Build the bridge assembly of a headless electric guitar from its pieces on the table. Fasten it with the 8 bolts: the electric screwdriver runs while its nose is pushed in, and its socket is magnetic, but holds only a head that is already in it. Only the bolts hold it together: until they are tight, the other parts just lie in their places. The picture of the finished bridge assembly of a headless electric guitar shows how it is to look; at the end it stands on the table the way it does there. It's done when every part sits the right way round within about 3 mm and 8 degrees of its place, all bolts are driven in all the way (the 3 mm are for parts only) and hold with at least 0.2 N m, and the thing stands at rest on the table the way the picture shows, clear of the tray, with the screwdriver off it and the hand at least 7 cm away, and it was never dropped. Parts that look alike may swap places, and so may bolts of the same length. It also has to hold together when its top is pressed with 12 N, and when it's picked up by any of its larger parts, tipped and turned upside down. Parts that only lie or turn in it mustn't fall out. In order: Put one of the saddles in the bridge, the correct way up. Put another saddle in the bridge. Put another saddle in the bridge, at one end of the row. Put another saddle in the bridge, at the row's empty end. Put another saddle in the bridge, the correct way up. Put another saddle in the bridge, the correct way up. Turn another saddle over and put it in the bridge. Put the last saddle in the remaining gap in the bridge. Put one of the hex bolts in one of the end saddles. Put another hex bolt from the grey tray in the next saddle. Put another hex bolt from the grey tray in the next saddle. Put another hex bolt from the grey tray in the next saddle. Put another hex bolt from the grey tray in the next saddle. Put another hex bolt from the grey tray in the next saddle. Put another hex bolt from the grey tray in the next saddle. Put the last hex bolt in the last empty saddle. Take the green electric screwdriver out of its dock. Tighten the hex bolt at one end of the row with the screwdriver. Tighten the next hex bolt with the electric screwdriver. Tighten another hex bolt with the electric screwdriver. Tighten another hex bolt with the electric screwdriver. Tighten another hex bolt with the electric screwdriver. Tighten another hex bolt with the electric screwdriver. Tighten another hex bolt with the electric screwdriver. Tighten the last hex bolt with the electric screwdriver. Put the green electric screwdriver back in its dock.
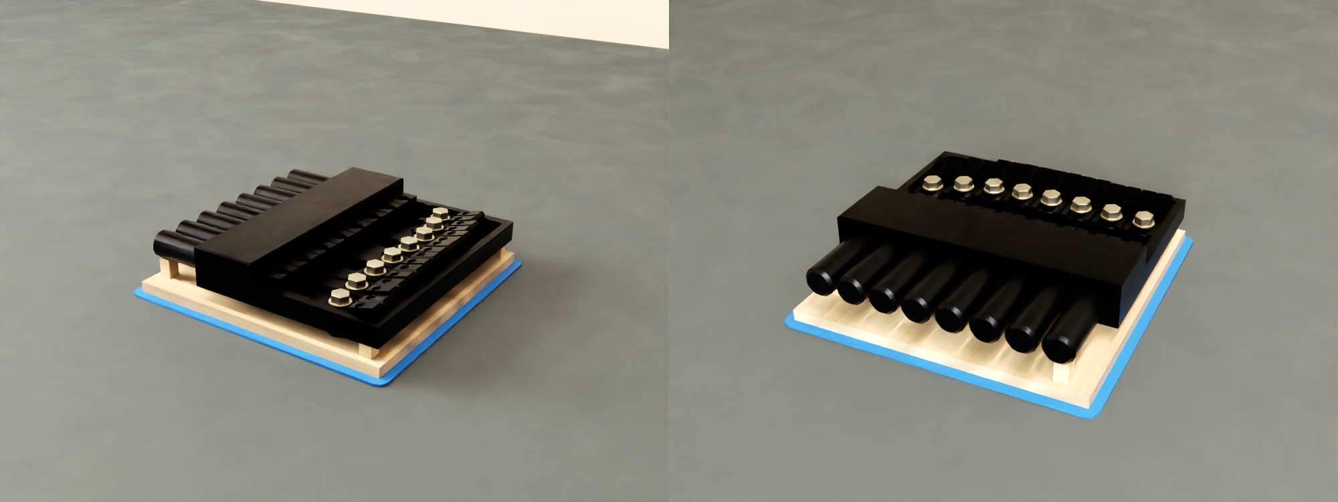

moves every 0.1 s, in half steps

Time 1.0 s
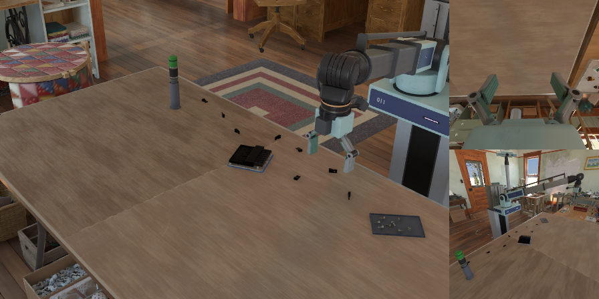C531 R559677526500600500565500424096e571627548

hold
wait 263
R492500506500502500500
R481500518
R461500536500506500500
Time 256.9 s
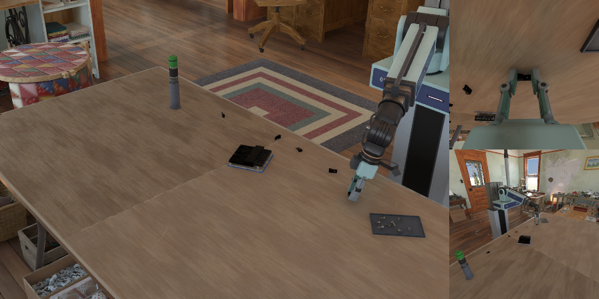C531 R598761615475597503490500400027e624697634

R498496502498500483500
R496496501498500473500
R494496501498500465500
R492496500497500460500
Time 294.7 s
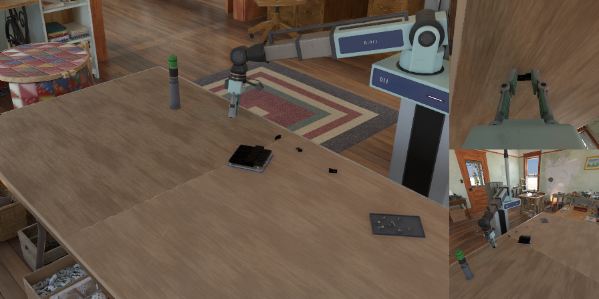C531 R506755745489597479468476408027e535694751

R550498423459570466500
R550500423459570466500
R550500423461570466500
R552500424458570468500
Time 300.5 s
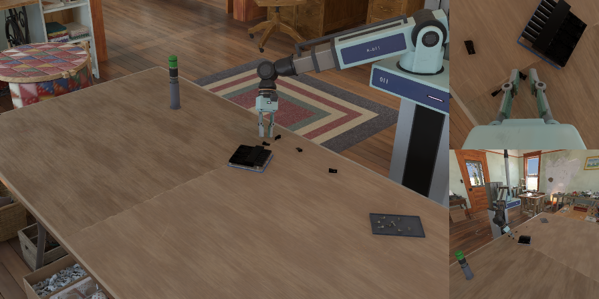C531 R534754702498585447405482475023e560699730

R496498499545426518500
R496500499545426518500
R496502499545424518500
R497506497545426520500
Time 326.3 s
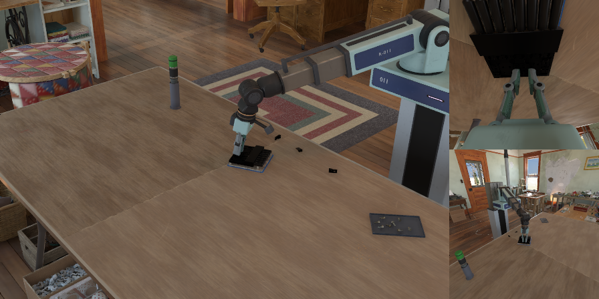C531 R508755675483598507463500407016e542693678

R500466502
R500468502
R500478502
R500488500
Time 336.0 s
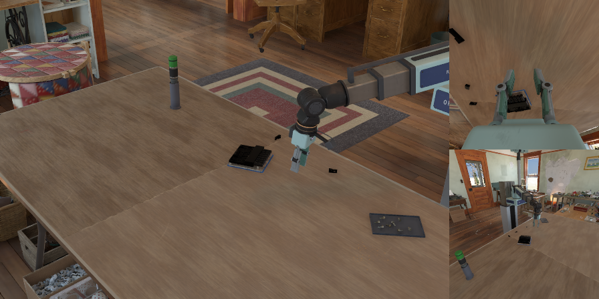C531 R558744633492600505438499421037e585684635

R581492558480580479500
R583498560480582481500
R585506560477582483500
R585514560474582486500
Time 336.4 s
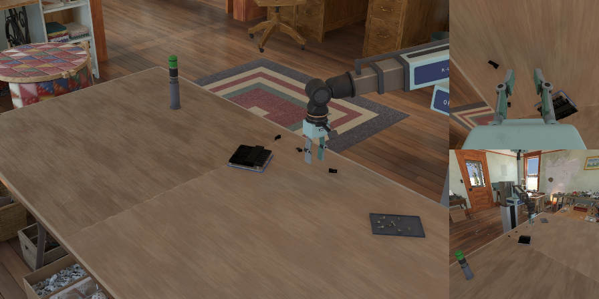C531 R572744644502600493409500459037e593683649

R585524560474580490500
R585536558475578494500
R572548551478568497500
R557556538484552498500
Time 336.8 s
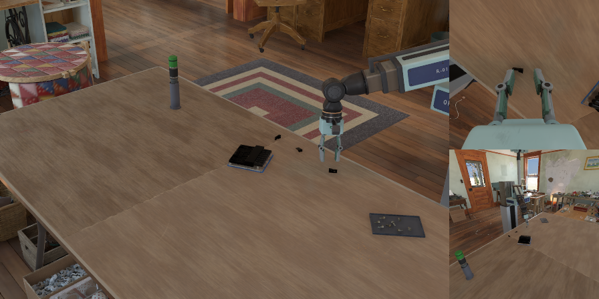C531 R586751653499598478400500502037e608688665

R535554525490534500500
R518546512494518501500
R507530506
R502516500
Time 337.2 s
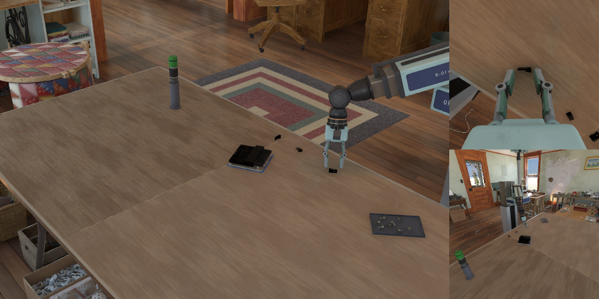C531 R589758655497597474401500514037e614695669

R500506500
hold
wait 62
R500502500
R498506500
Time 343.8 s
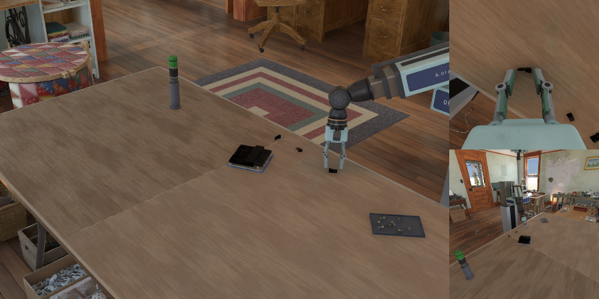C531 R589759655497597474401500513037e614695669

R498510500
R498512500
R500512500
hold
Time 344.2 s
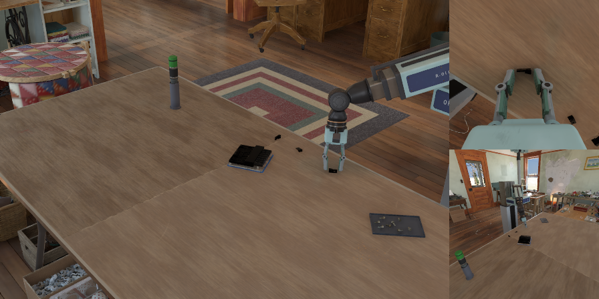C531 R589761655497597474401500513037e614697669

R500506500
hold
R500502500502500500486
hold
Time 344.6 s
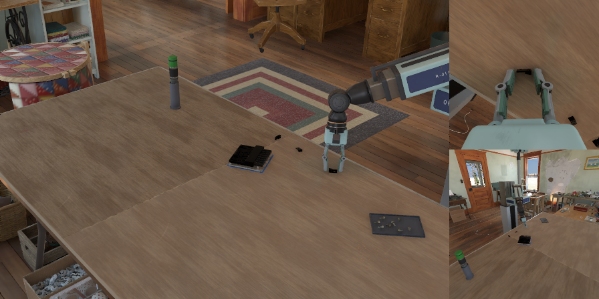C531 R589761655497597475401500513037e614697669

hold
hold
R500500500
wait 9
R500500500502500498500
R500498498507500497500
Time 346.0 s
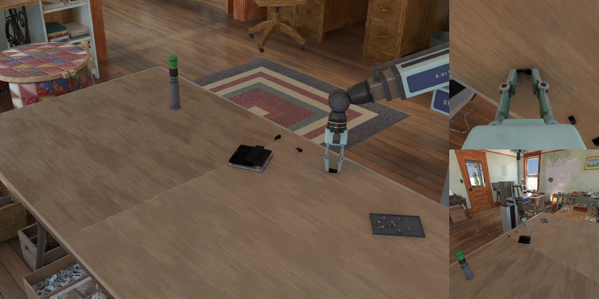C531 R589761655497597475401500513027e614697669

R498496498515500497500
R499496496525500498500
R499496494534500495500
R499498494538500494500
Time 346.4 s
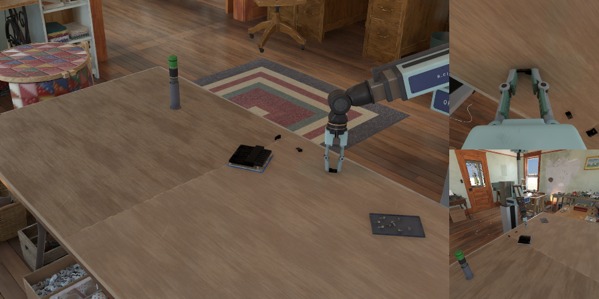C531 R589760655498599487401500513027e613696663

R500498492543500493500
R498496491542500495500
R498496491544500496500
R498496491544500496500
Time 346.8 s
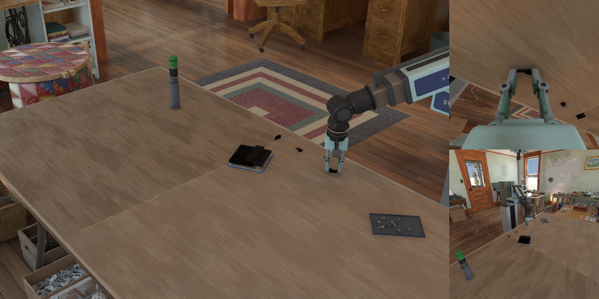C531 R589760653502599512401500513027e611695650

R498498491545500494500
R498500489545500494500
R498500491545500494500
R498500491545500494500
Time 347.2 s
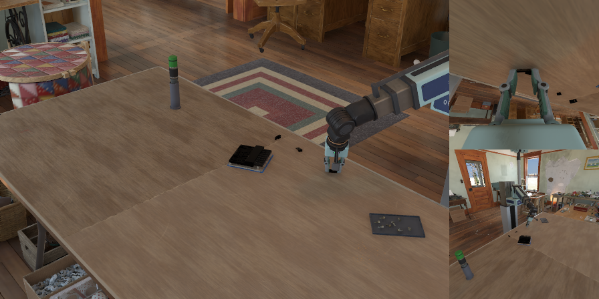C531 R588760652505593538401500513027e608699637

R498500491543500493500
R500502490543500493500
R500502492540500495500
R500502492534500495500
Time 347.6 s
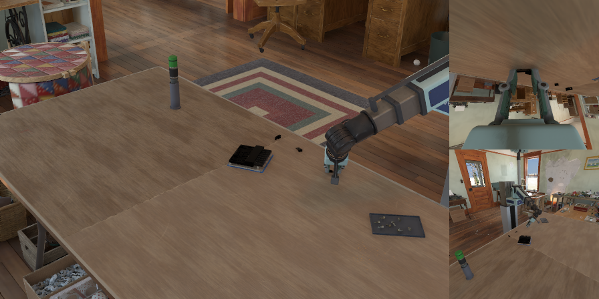C531 R588760650508580559401500513027e605705625

R499500494527500498500
R499500496519500498500
R498500498513500499500
hold
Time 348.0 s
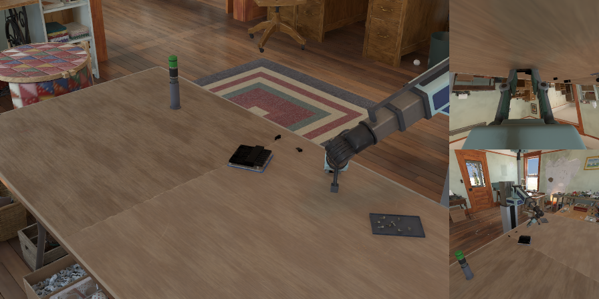C531 R588760649509571569401500513027e604710619

R500500500502500498514
R500500500500500500508
R500500500500500500500
hold
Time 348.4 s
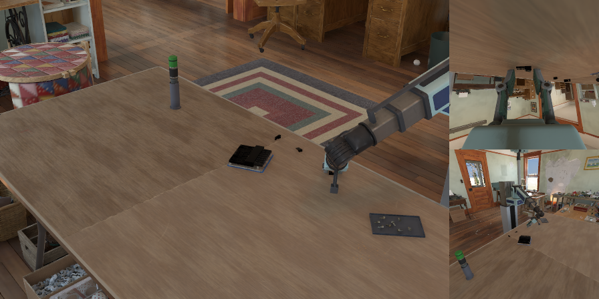C531 R588760649509571570401500513035e604710619

hold
hold
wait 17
R500498500
R500484500500498500500
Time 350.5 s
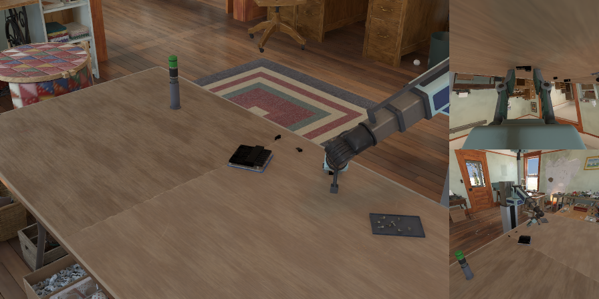C531 R588760649509571570401500513035e604710619

R500472500497492497500
R500468500488474491500
R502474500479456483500
R502482502472440477500
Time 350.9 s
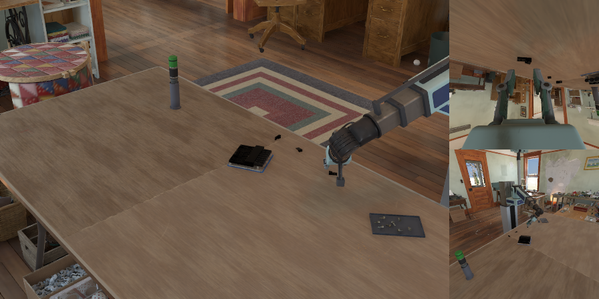C531 R588755649503575566400507496035e607704621

R500488502467430476487
R498492502465424475500
R498494502465424474500
R498496502465422474500
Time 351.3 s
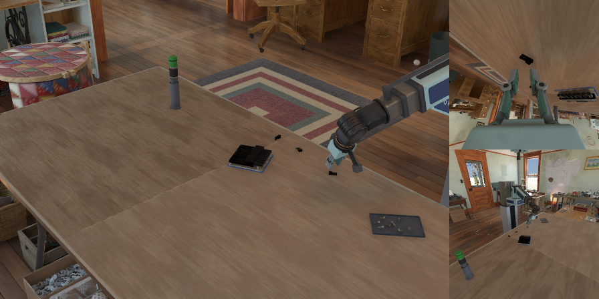C531 R588754650491588547413516453022e614696630

R498498502463422473500
R498500502463422473500
R496502501463424473500
R493506503465426475500
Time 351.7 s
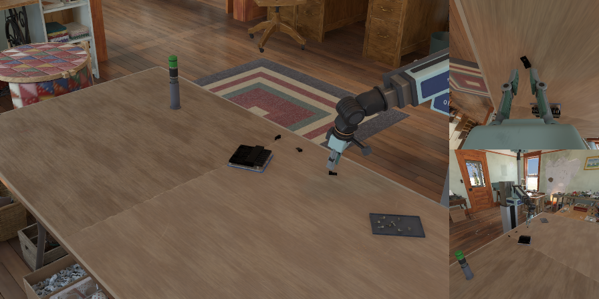C531 R587754650490596525441515420022e616692642

R495508503467428476500
R495512503470436479500
R496516501475446482500
R498522500484464488500
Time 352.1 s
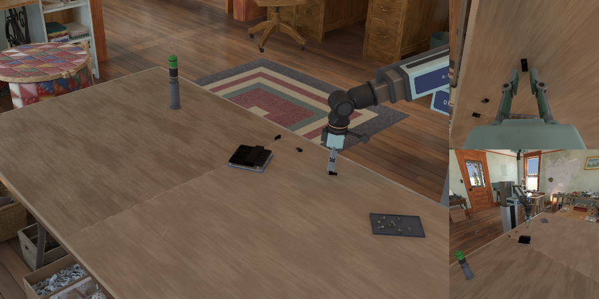C531 R586756650498600503480503402022e612692652

R500524500491480494500
hold
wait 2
R500502500
hold
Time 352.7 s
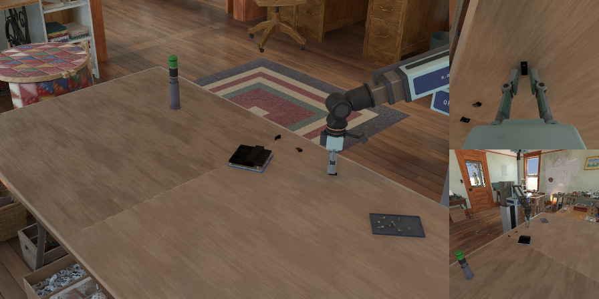C531 R586759650499600500486500401022e610694653

hold
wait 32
R500504500
R500506500
R500510500
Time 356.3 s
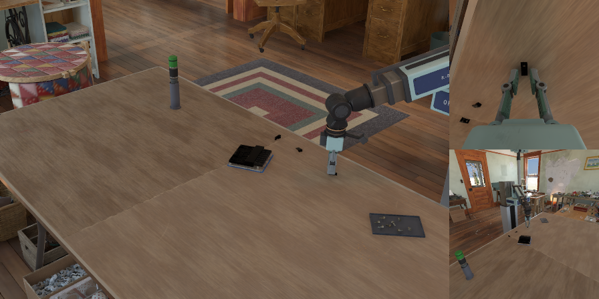C531 R586759650499600500486500401022e610695653

R500508500
R500508500
hold
hold
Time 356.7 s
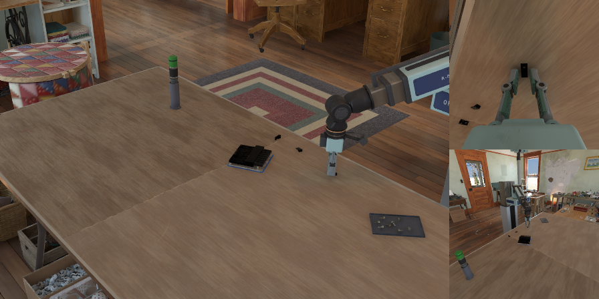C531 R586761650499600500486500401022e610696653

R500500500500500500487
hold
hold
hold
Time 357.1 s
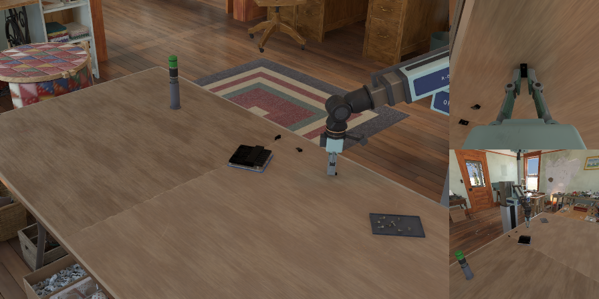C531 R586761650499600500486500401012e610696653

hold
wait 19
R498488500
R494472501
R470456504500502500500
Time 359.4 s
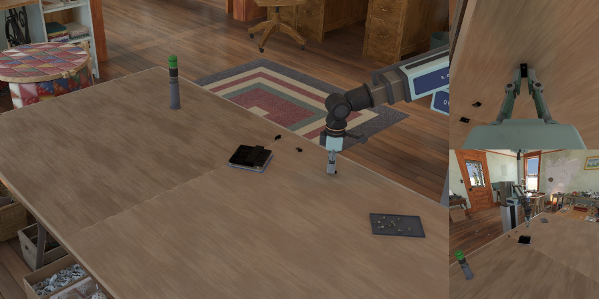C531 R586758650499600500485500401012e610694653

R439448509500504502500
R406450515501506504500
R387456519501508506500
R376466521501508506500
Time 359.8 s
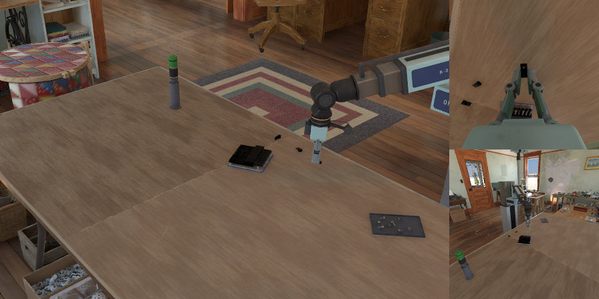C531 R570750653497600501482500402012e598688655

R369474524502510509500
R369480527502510509500
R368484529502510509500
R368488529502510509500
